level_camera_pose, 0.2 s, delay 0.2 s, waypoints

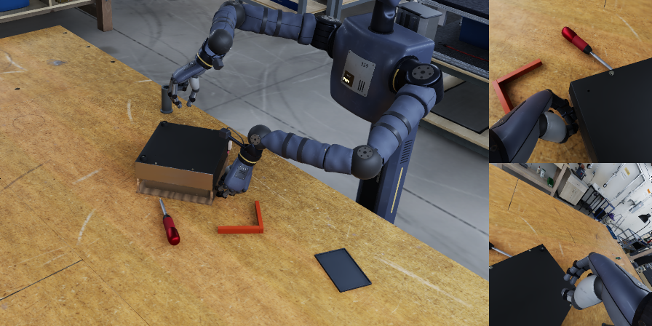R -127 901 1688, -1 100 0, -99 -1 -16, 14, tips 15 32 124, 23 61 125, 6 61 125, -10 40 66, -21 39 59. L -1 1116 1564, -39 74 55, 17 -53 83, 3, tips 15 -37 124, 24 -55 125, 6 -56 126, -10 -40 66, -21 -39 59. Base. Camera 1152, 4 55 84, 100 -6 0
R468725672499600500401499484014t500500500i500500500m500500500r500500500l500500500 L500779641461574555517447583003t500500500i500500500m500500500r500500500l500500500 B500500500

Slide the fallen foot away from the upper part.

R468725672499600500401499485014 L499781641461574555517447583004r500500501
